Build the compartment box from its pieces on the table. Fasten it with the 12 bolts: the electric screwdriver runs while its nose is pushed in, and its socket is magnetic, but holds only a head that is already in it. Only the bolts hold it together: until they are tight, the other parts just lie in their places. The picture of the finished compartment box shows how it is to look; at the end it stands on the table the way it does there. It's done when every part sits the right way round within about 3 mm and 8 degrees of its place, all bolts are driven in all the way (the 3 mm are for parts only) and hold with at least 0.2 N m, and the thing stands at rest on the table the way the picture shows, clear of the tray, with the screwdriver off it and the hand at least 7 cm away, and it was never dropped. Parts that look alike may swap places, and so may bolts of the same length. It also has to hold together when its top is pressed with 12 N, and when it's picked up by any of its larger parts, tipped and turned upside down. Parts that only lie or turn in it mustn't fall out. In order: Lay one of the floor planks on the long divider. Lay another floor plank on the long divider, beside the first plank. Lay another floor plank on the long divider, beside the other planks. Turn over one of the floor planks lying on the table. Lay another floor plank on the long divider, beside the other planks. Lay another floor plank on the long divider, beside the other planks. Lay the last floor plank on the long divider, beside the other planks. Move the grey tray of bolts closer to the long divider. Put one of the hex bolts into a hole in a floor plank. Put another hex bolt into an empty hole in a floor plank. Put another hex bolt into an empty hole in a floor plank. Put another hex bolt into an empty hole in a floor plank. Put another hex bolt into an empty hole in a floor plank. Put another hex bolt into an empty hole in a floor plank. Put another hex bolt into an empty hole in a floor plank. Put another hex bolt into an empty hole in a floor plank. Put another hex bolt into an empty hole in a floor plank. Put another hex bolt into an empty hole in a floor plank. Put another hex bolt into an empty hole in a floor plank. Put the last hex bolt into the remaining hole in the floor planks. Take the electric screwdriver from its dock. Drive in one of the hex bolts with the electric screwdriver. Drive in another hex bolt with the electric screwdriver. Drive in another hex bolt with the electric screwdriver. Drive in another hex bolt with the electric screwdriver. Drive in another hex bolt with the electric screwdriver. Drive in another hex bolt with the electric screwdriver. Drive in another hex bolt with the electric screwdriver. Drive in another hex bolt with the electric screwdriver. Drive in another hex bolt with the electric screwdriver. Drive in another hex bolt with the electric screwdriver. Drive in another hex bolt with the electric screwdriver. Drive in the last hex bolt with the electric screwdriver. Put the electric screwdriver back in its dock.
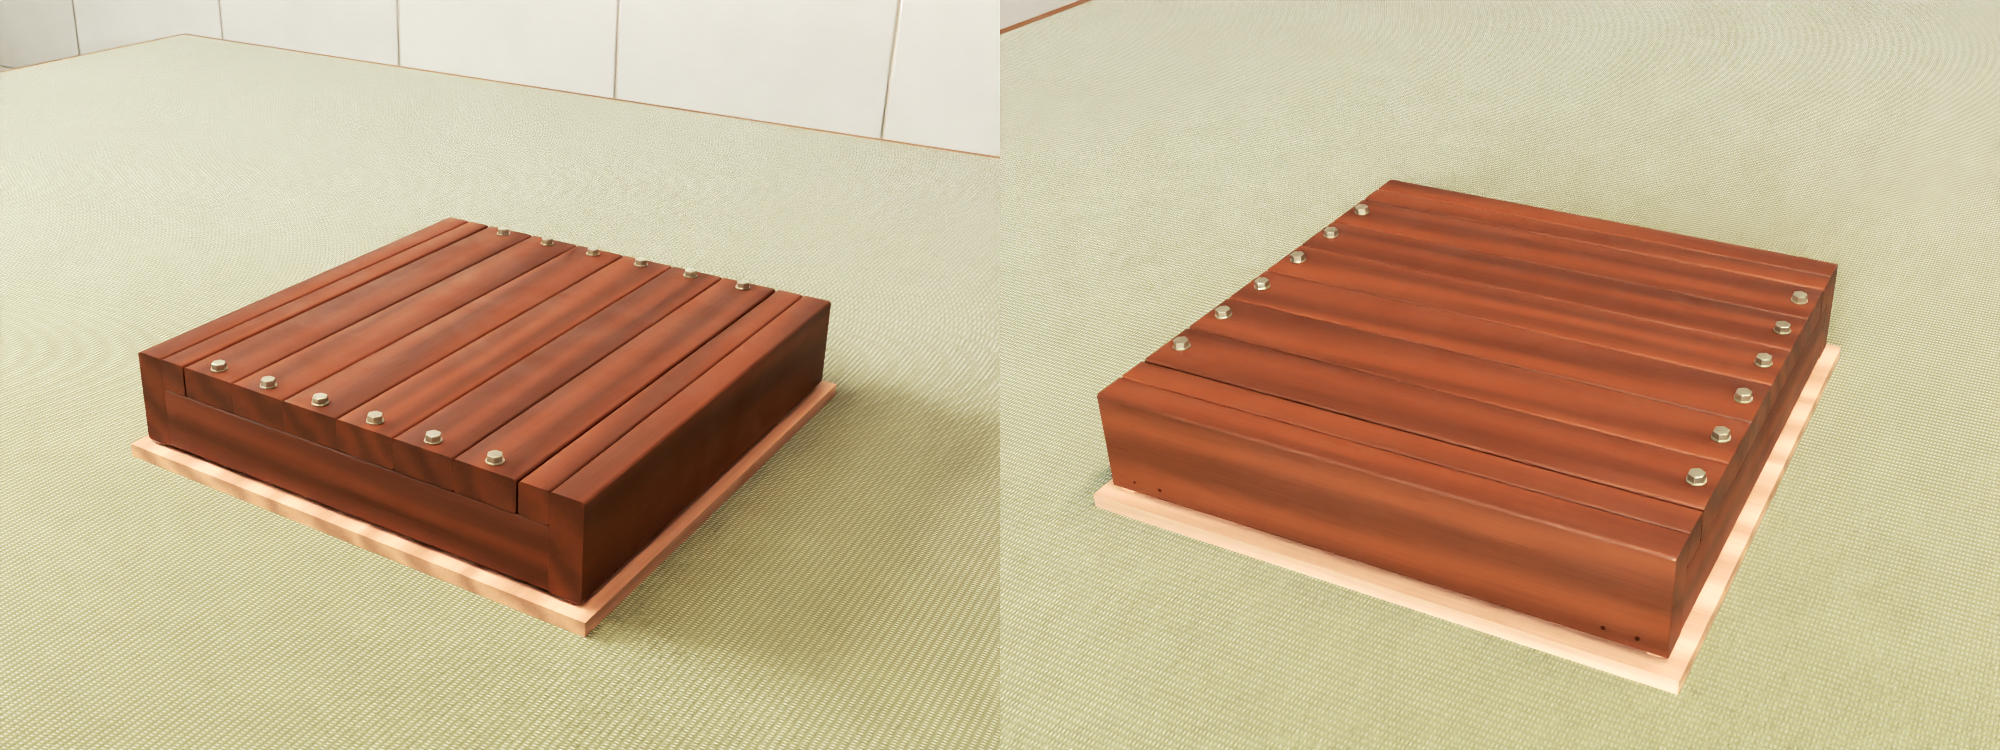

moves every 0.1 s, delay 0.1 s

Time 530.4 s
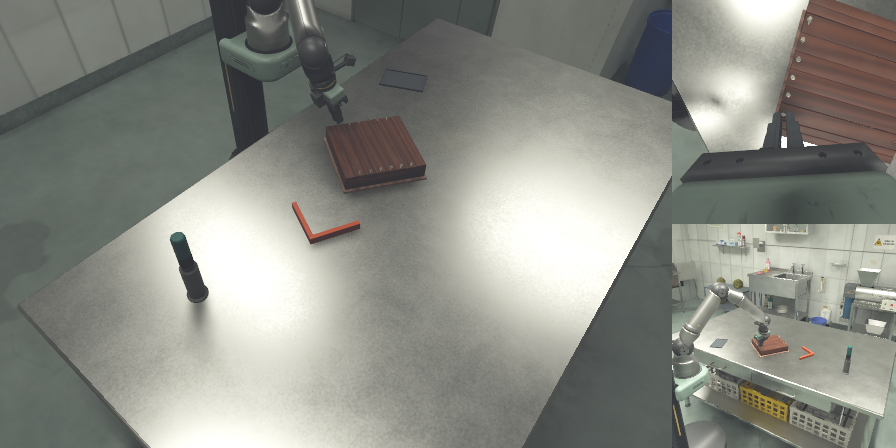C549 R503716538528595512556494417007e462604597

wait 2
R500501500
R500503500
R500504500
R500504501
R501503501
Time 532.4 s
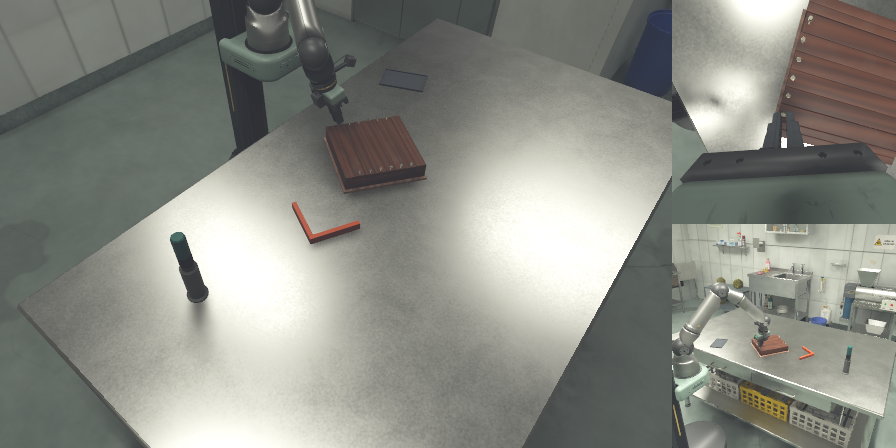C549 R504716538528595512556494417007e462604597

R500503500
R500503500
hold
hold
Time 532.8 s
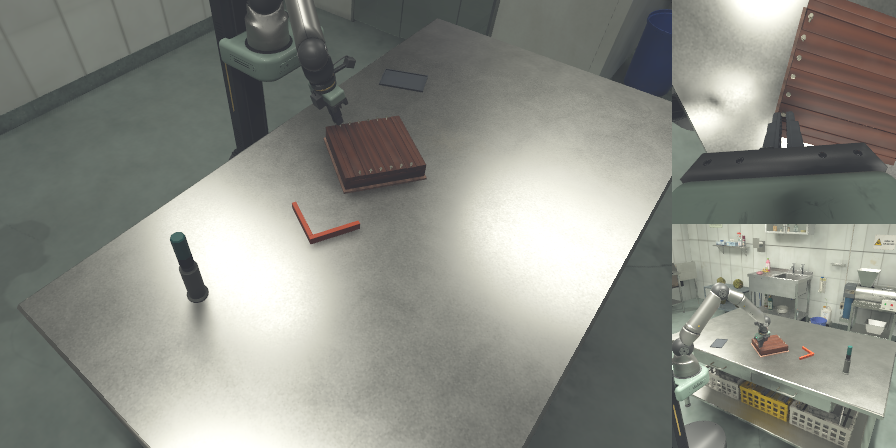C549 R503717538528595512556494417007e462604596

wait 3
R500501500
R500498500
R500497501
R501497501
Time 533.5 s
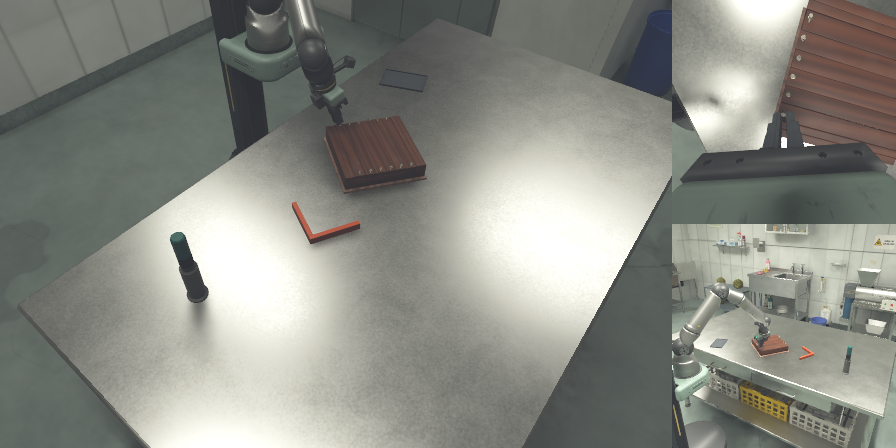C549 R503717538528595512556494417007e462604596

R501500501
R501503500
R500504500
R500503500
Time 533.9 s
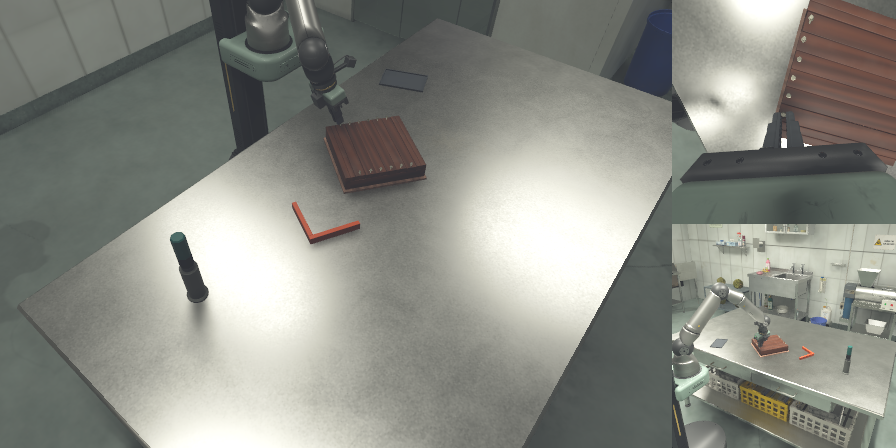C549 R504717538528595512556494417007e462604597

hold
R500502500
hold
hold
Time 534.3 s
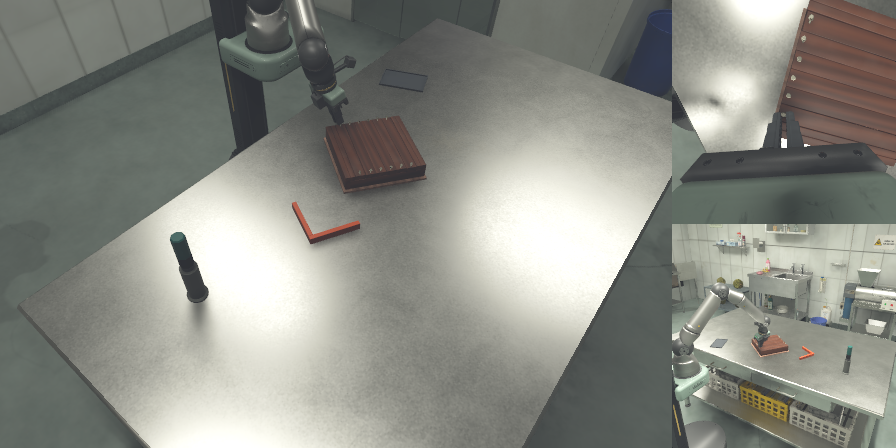C549 R504717538528595512556494417007e462604596

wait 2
R500500500
R500497500
hold
R499498500
R499501500
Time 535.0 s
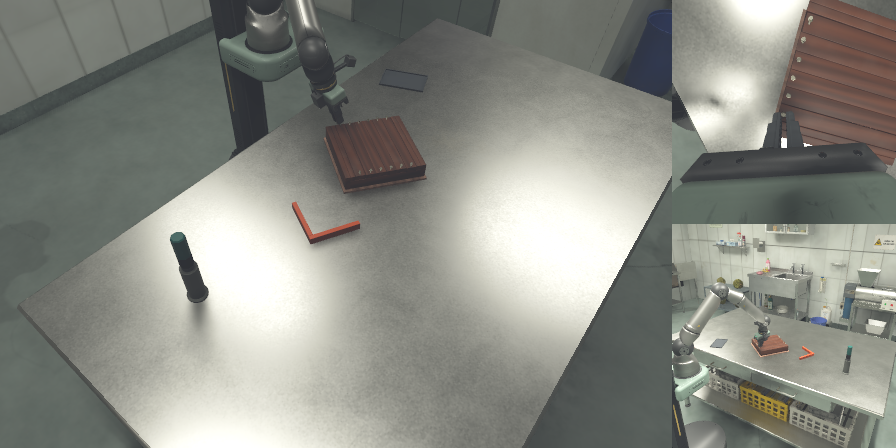C549 R504716538528595512556494417007e462604597

R499503500
R500504500
R500503500
hold
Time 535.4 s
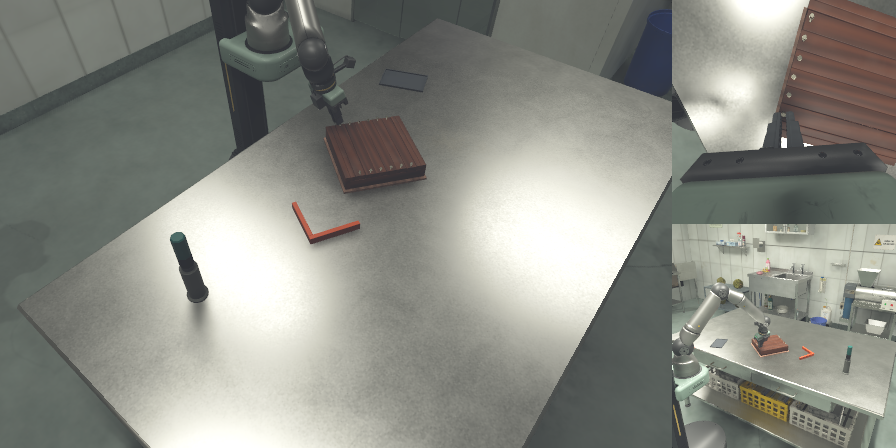C549 R503717538528595512556494417007e462604596

hold
hold
hold
hold
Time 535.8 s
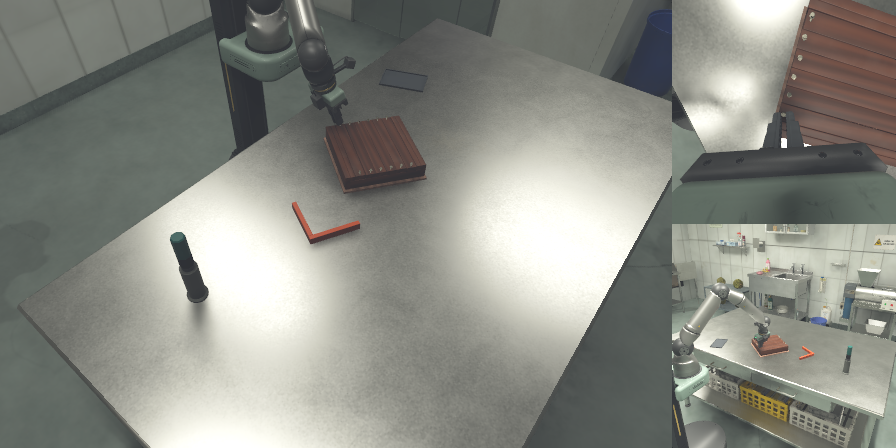C549 R503718538528595512556494417007e462604596

R500501500
R500505500
R500508500
R500507500
R500503500
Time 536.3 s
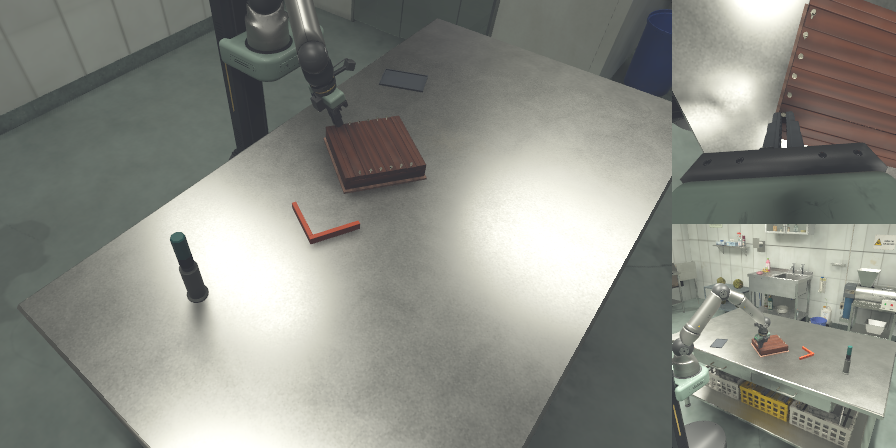C549 R503720538528595512556494417007e462605595

R500501500
R500500500500500500505
hold
hold
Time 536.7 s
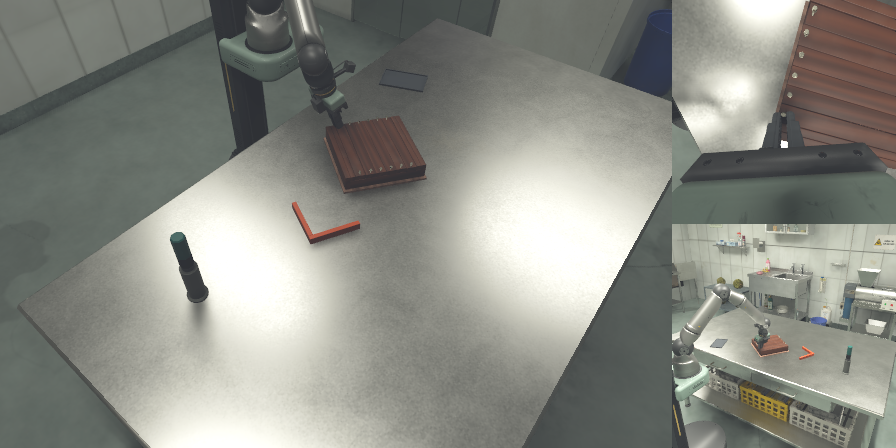C549 R503721538528595512556494417012e462606595

hold
hold
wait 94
R500499500
R499490498500501500500
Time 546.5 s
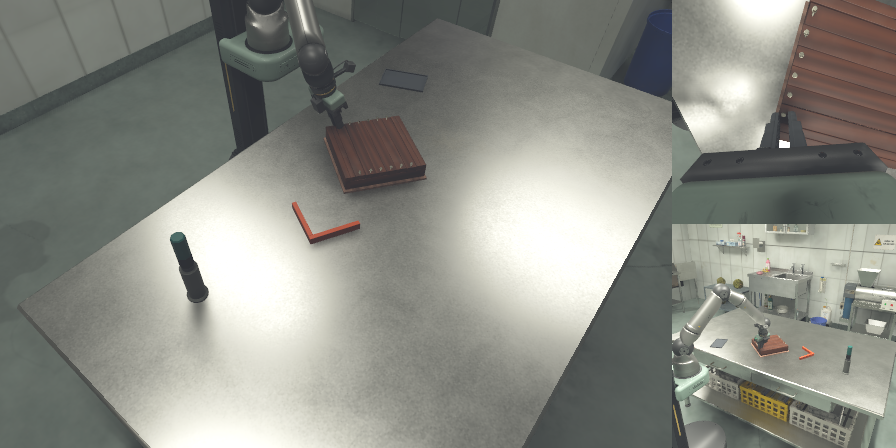C549 R503720538528595512556494417012e462606595

R498481495500504500508
R494475485499513501500
R489473474499522502516
R485472467498528501500
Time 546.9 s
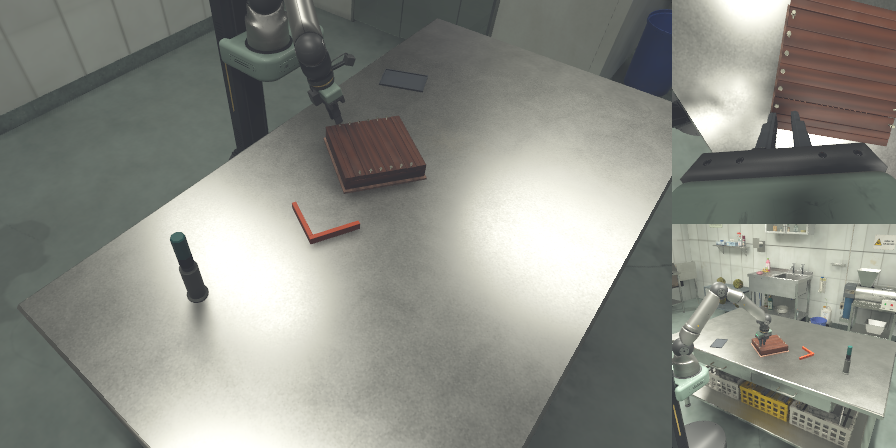C549 R501710531528596506539494408029e461602599

R484472463498532499509
R484472461498533498500
R483474460498533497510
R483474461498533496500
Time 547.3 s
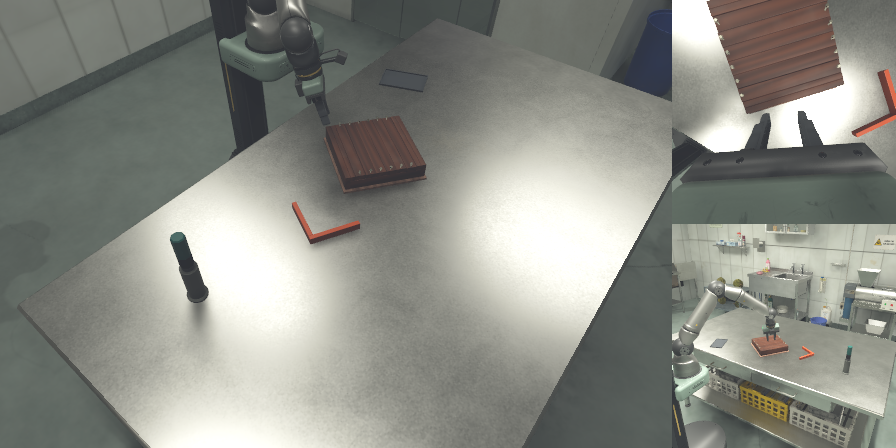C549 R494699517529595491497491400049e461601600

R483474462498533494510e504501500
R483473462498532492500
R484473462498532491508
R483474464498530491500
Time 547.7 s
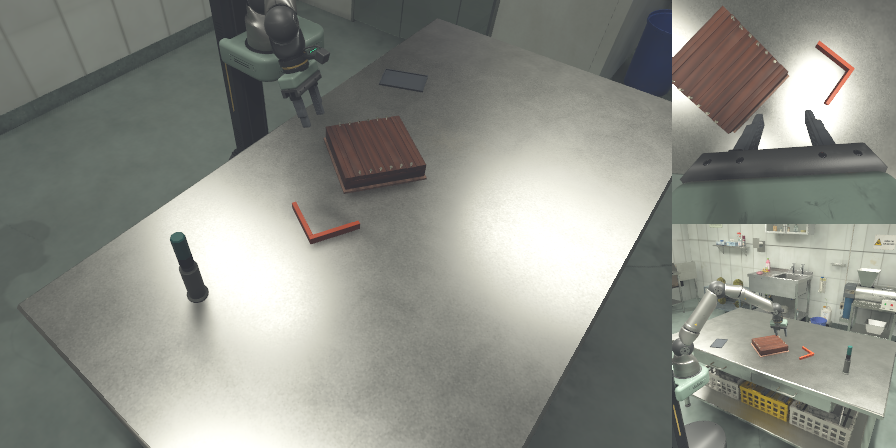C549 R487687499530592473448492415067e462602600

R486476467499526490504
R489482474499520492500
R492488482499514494500
R497493491499507497500
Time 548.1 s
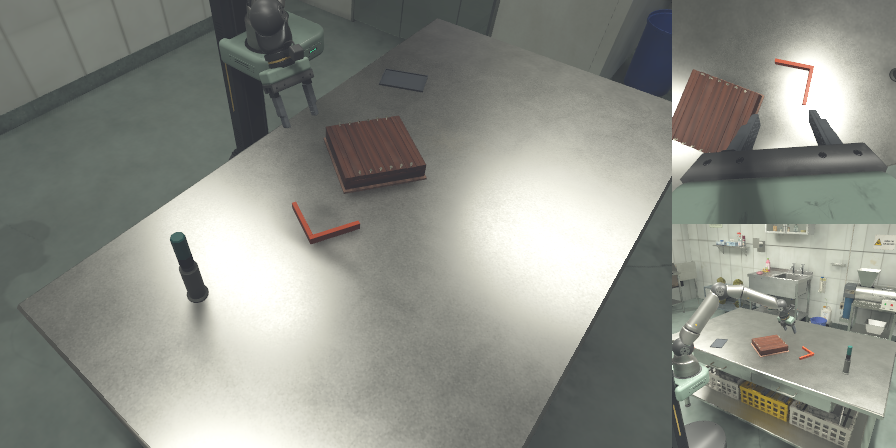C549 R481678486529587461420500440071e461604597

R498498497499503499500
hold
hold
hold
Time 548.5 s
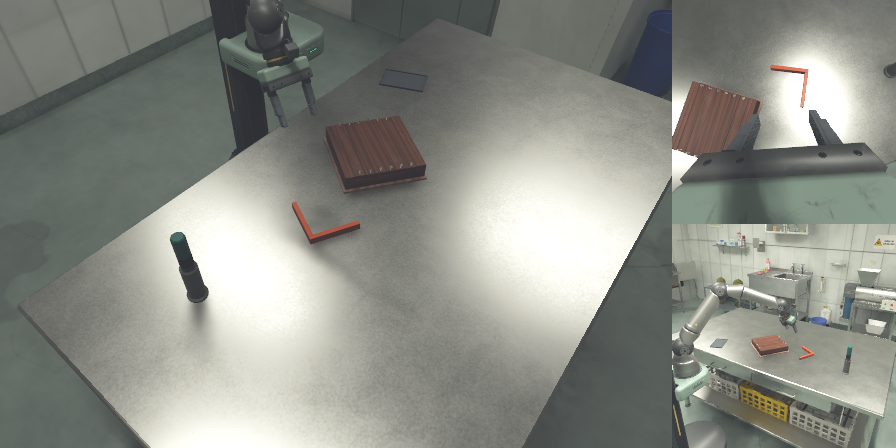C549 R480677485529587459418500443071e462604597

B500498500
B500491500
B500481500
B500470500
B501461500
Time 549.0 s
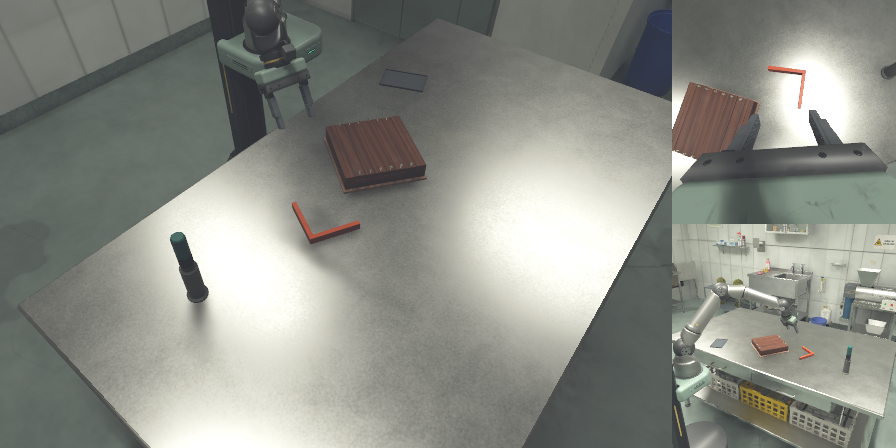C549 R478677482529586459418500443071e459604594

B501453500
B500446500
B500441499
B500437499
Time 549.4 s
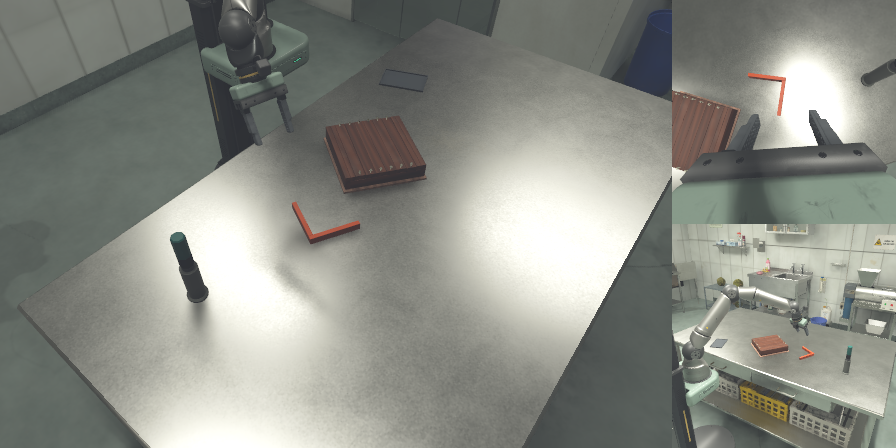C549 R463677464529586459418500443071e442604573

B501435500
B501434500
B500434500
B501435500
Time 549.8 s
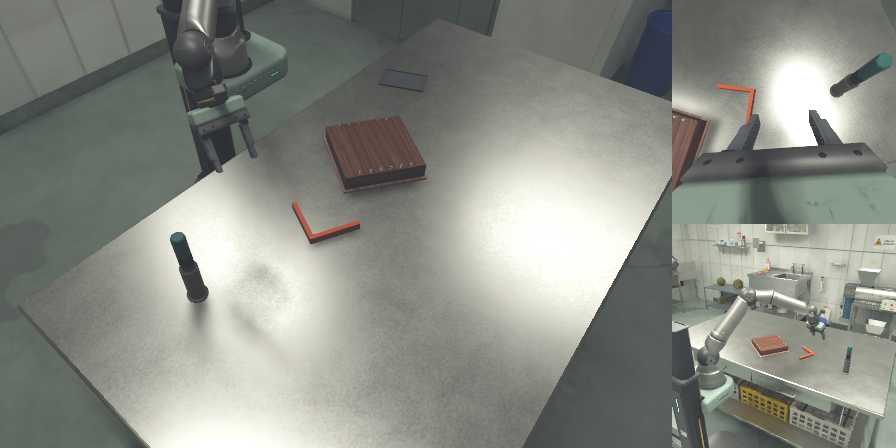C549 R447677444529587459418500443071e428604556

B501440500
B500445500
B500451500
B500459499
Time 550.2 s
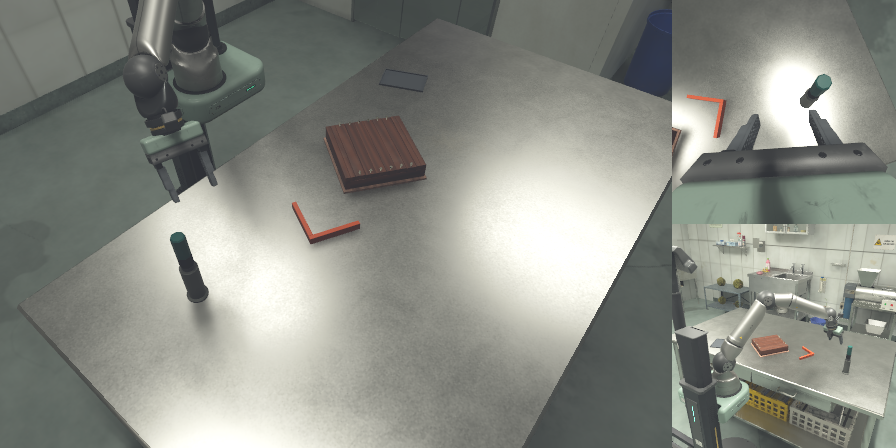C549 R429677424529587459418500443071e411604535

B501468499
B501477500
B500487500
hold
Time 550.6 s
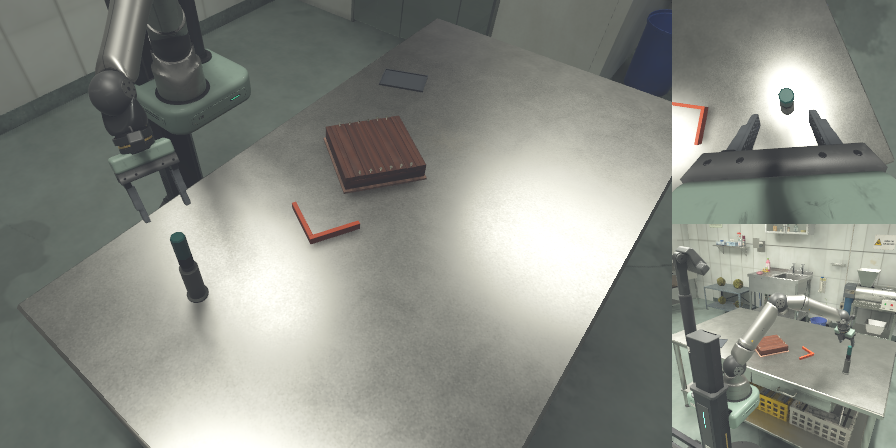C549 R419677411529587459418500443071e400604523

hold
hold
hold
hold
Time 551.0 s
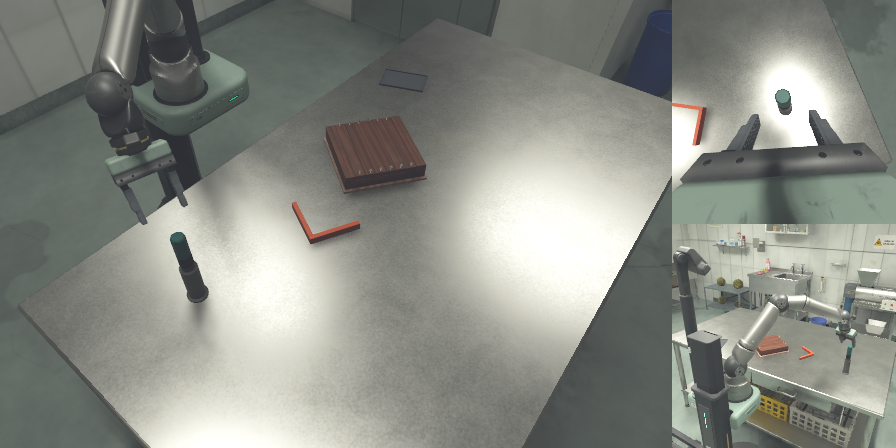C549 R419677411529587459418500443071e400604523

hold
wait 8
R501502499500500500494
R504510495500498500500
R507519491500496500488
